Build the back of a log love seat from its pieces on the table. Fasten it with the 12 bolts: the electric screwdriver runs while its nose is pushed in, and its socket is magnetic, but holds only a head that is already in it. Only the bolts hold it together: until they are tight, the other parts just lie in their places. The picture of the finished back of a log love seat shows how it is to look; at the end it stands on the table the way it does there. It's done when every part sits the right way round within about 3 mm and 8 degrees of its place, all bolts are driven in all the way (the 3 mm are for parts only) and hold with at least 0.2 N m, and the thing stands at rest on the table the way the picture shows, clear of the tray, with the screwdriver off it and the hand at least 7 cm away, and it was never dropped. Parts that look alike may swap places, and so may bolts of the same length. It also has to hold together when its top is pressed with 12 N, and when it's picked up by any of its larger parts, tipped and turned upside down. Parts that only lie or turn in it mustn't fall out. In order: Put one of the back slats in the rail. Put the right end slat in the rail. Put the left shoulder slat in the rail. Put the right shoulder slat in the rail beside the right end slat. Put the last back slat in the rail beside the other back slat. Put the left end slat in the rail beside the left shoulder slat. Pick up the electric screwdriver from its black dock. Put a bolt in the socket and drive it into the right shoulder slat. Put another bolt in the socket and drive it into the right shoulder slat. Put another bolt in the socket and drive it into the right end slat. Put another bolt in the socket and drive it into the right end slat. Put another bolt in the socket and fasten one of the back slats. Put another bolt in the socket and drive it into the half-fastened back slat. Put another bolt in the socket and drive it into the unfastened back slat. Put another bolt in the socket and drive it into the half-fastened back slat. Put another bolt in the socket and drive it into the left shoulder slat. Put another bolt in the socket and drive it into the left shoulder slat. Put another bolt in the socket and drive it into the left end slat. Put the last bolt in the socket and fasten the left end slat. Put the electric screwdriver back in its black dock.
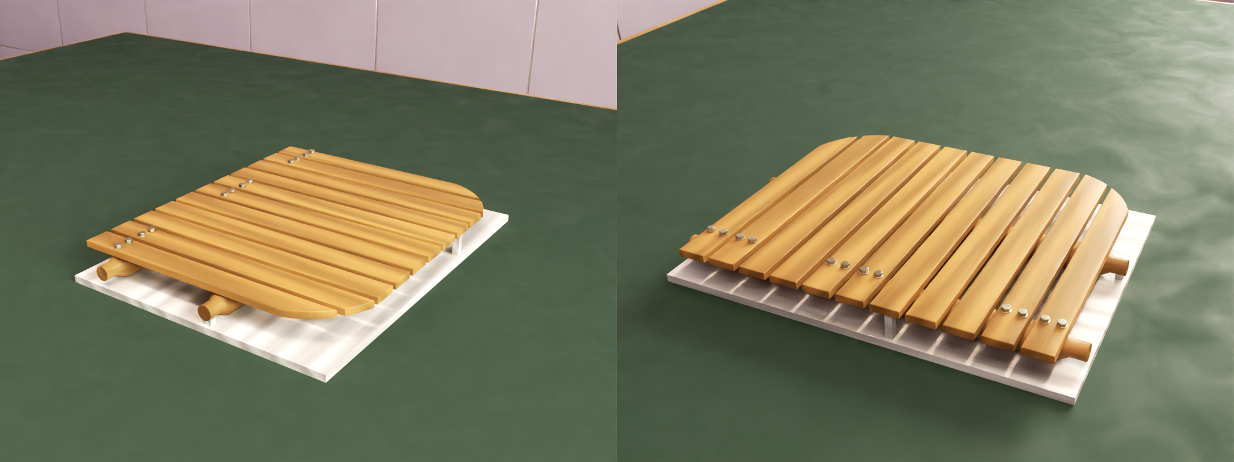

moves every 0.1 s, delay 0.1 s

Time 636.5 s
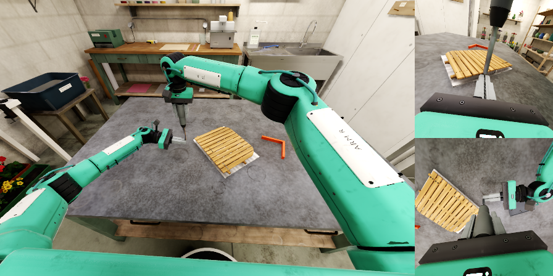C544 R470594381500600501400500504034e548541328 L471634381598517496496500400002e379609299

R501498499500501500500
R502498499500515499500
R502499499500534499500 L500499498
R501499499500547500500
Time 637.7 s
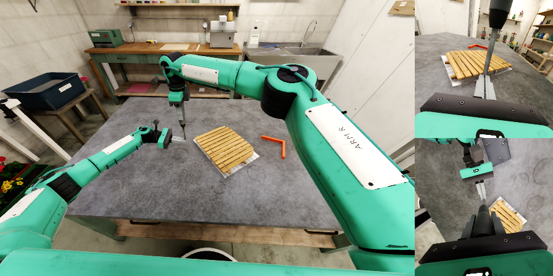C544 R470593381501600499519501598034e546538327 L471633381598518496496499400002e379609299

R502498499501486500500 L502498499
R502499499501477501500
R501499499501488501500 L501498499
R501498499
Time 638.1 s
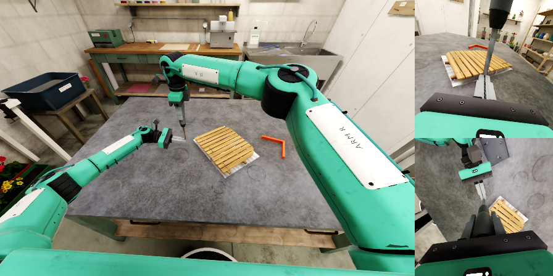C544 R470593381500600499512500599034e546537327 L471633381598518496496499400002e379609299

hold
hold
hold
hold
R501499499
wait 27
L501499499500500500514
L501499499500500500508
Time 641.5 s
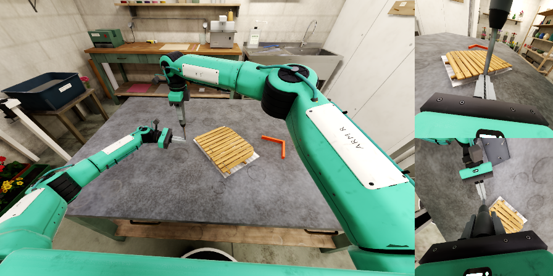C544 R470593381500600499511500599034e546538327 L471633381598518496496500400002e379609299

hold
hold
R502497498 L499499499
R506492498 L493500499
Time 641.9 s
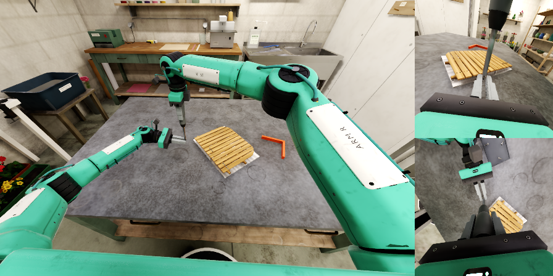C544 R470593381500600500511500599034e547538327 L471633381598517496496499400010e379609299

R514488498 L486502500501500501500
R529492498 L477504505506501506500
R544501497 L471505511512502511500
R553510497 L469506516518504517500
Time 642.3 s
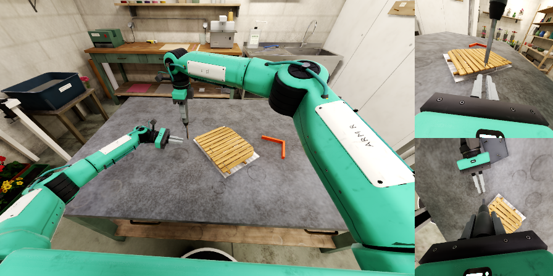C544 R476591381500600500511500599034e554536327 L465634382598521496496503400010e377608298

R555514496e548503499 L469507519521506520500
R547517496 L471506519522509522500e500475516
R536517496 L472505518521510523500
R522514497 L473503518521512524500
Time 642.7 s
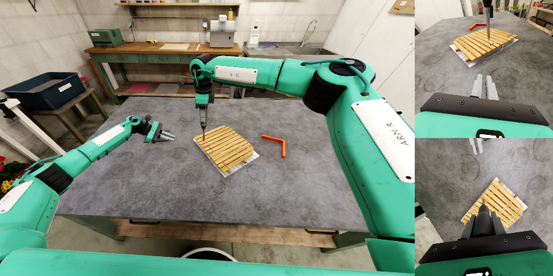C544 R497596380500600500511500599034e574535327 L451637390588547498483528405010e375598302

R510512498 L474505517520514525500
R503506499 L474502518519516525500
L474502518518517525500
L474502518516519526500
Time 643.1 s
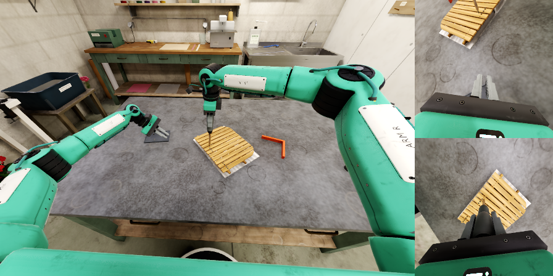C544 R503602380500600500511500599034e580538327 L440639397566575500453542423010e376589308

L475502518514520526500
L473501519511520525500
L473501520509520524500
L471502521507520524500
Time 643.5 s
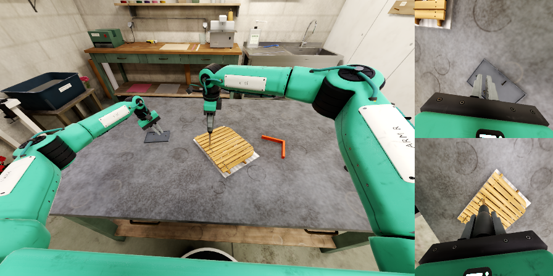C544 R503602380500600500511500599034e580538327 L428641406535594503420531449010e381581315

L471503520505519523500
L473505518504516518500
L479508515502511513500
L488510508501506507500
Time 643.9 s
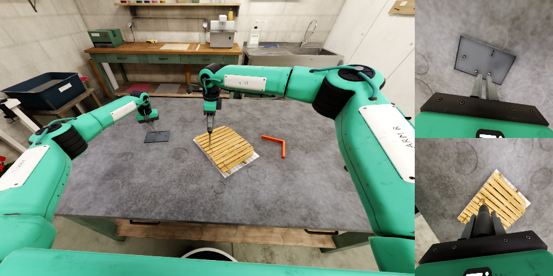C544 R503602380500600500511500599034e580538327 L415642415505600505403506475010e390576321

L497509502501502503500
L500506499
hold
hold
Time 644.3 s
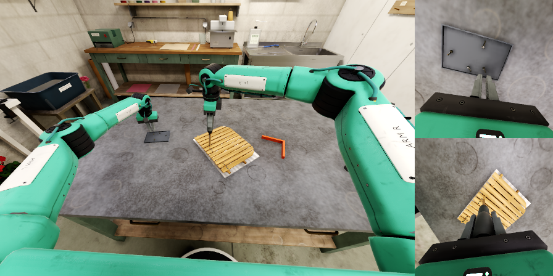C544 R503602380500600500511500599034e580538327 L411647417499600506402500481010e393577323

hold
hold
hold
L501498498
hold
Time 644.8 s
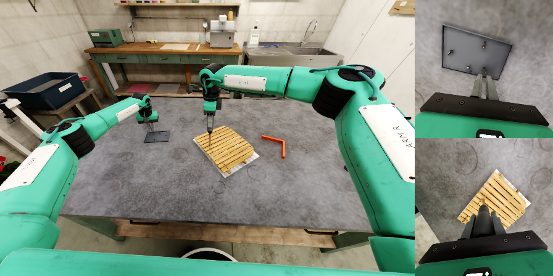C544 R503602380500600500511500599034e580538327 L412647417499600506402500481010e393577323

hold
hold
hold
hold
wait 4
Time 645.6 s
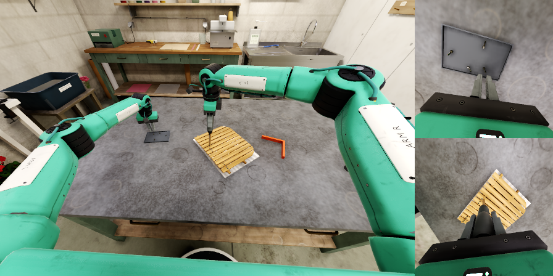C544 R503602380500600500511500599034e580538327 L412647417499600506402500481010e393577323

hold
hold
hold
hold
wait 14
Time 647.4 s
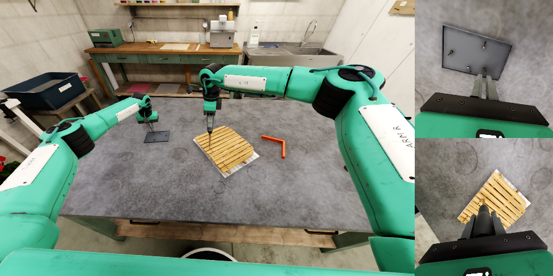C544 R503602380500600500511500599034e580538327 L412647417499600506402500481010e393577323

hold
hold
hold
hold
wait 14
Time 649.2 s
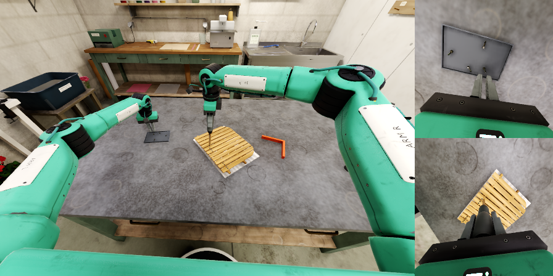C544 R503602380500600500511500599034e580538327 L412647417499600506402500481010e393577323

hold
hold
hold
hold
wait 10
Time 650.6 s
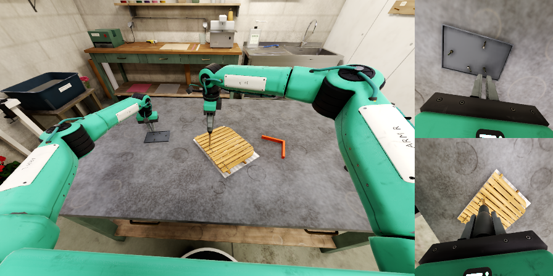C544 R503602380500600500511500599034e580538327 L412647417499600506402500481010e393577323

hold
hold
hold
hold
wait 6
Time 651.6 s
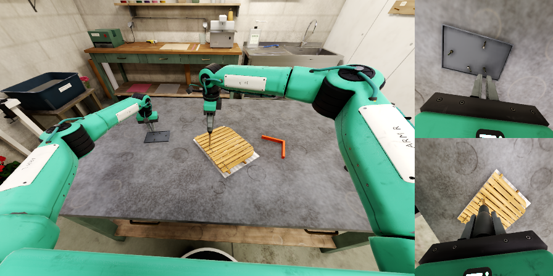C544 R503602380500600500511500599034e580538327 L412647417499600506402500481010e393577323

hold
hold
hold
hold
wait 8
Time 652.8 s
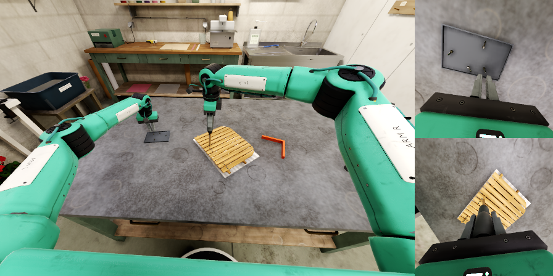C544 R503602380500600500511500599034e580538327 L412647417499600506402500481010e393577323

hold
hold
hold
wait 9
R499499499
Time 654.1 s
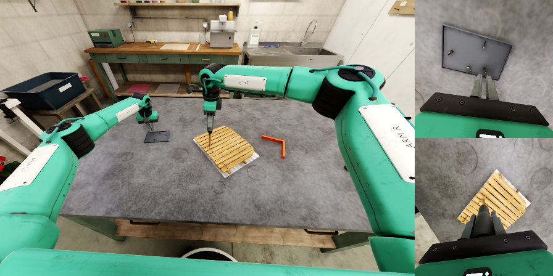C544 R503602380500600500511500599034e580538327 L412647417499600506402500481010e393577323

R496500499
R496501499
R498501499
hold
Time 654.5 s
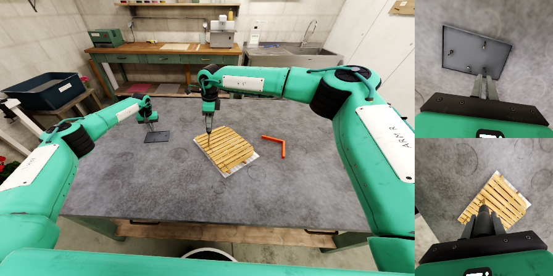C544 R501603380500600500511500599034e578538327 L412647417499600506402500481010e393577323

R501500498
R501500498 L502499496499496500500
R501500499 L502500493499490500500
R501500499 L503500491498483499500
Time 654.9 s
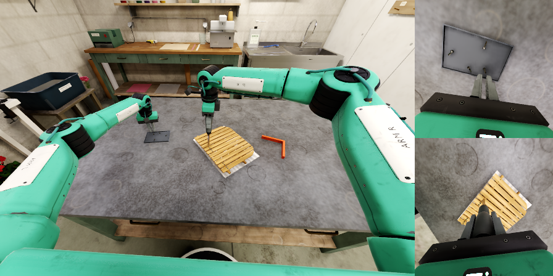C544 R501604380500600500511500599034e578539327 L412647417499600505403500477010e393577323

R501500499 L503501490498479499500
R501500498 L503502491498479499500
R501500498 L502502492498481499500
L502503494498486499500
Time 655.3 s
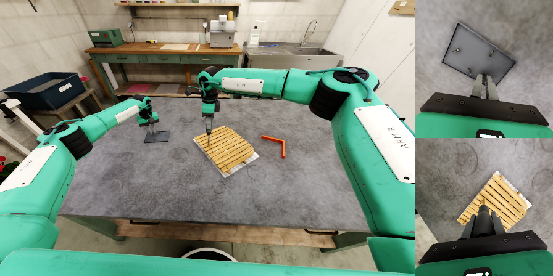C544 R501605380500600500511500599034e578539327 L413648413499600502414500449010e392578322

L502504496499490500500
R501498499 L502504497500494500500
L502503498500498500491
hold
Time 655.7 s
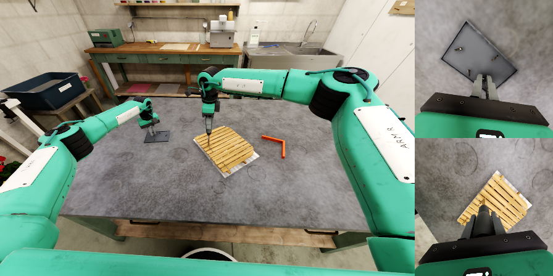C544 R501605380500600500511500599034e578539327 L413650412500600500421500439010e392579322

hold
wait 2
L501495498
L501492498
L500492495
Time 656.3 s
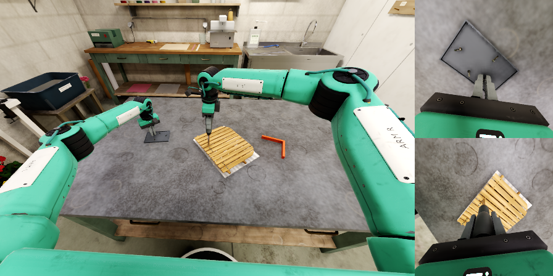C544 R501605380500600500511500599034e578539327 L413650412500600500421500439006e392579322

L500496492
L500501493
L501504496
L501504499
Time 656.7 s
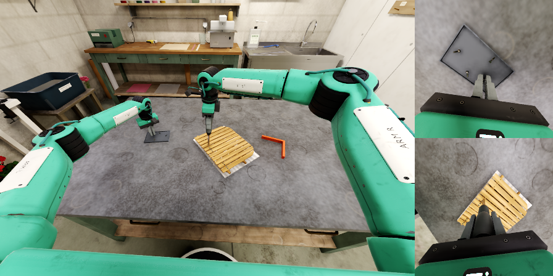C544 R501605380500600500511500599034e578539328 L413649410500600500421500439006e389578321

L501502499500500500515
L501500499500500500504
hold
L500495499
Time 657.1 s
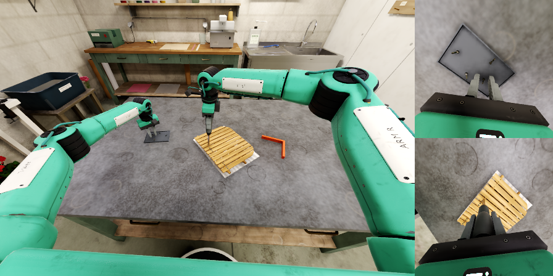C544 R501605380500600500511500599034e578539327 L413651410500600500421500439010e390579321

L499490500501500501500
L497488504502500502500
L494489508503500502500
L494493508503500502500
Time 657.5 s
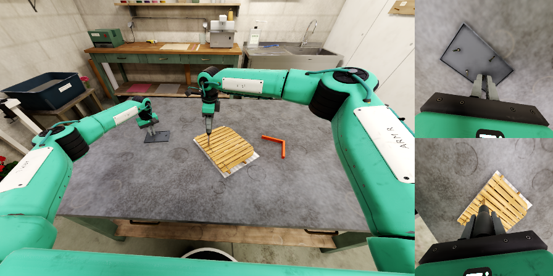C544 R501605380500600500511500599034e578539328 L412647412498600502421500439010e390577321

L495496506502500502500
hold
hold
hold
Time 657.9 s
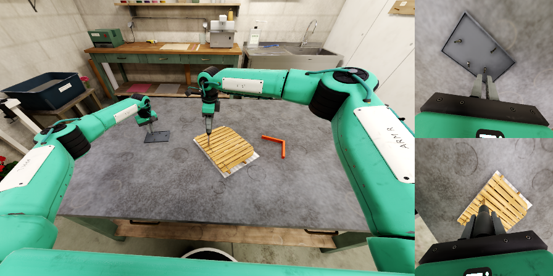C544 R501605380500600500511500599034e578539327 L410646414497600504421500439010e391577322

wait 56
L501500498
R501499499 L503503496
R500500499 L503506495
R500501499 L503508496
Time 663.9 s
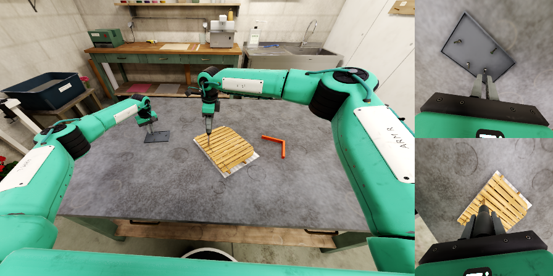C544 R501605380500600500511500599034e578539327 L410647414497600504421500439010e390577322

R501501499 L502508497
L502506498
R501499498 L501502499
L501501499
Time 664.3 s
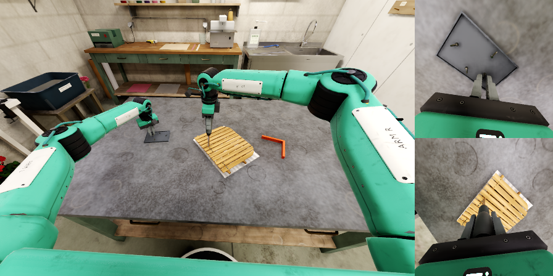C544 R501606380500600500511500599034e578540328 L411651413497600504421500439010e391579321

hold
L501501499500500500490
R501499499
L500501498
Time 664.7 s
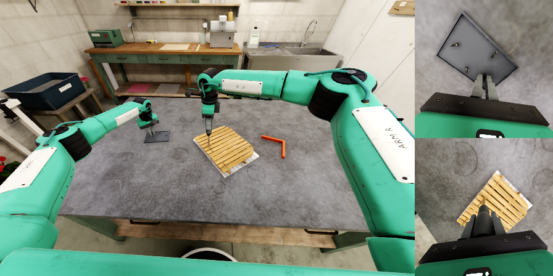C544 R501606380500600500511500599034e578540328 L411651414497600504421500439003e391579322

hold
hold
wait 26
R501500499 L500498498
R501501499 L502491497500499499500
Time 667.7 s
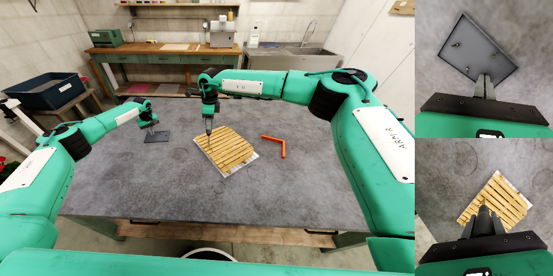C544 R501606380500600500511500599034e578540328 L411651413497600504421500439002e391579322

R501503499 L509485493500497496500
R501504499 L522483485500494490500
R501504499 L532488479498490483500
R501504499 L537492477496487478500
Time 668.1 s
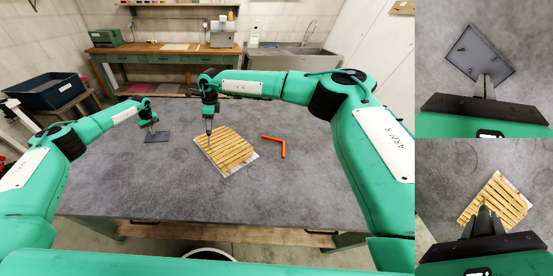C544 R501607380500600500511500599034e578540328 L417646409506600504425507434002e385579318

L538494477495486475500
L538495477493485473500
L537496478492485472500
R501503499 L536496480490486472500
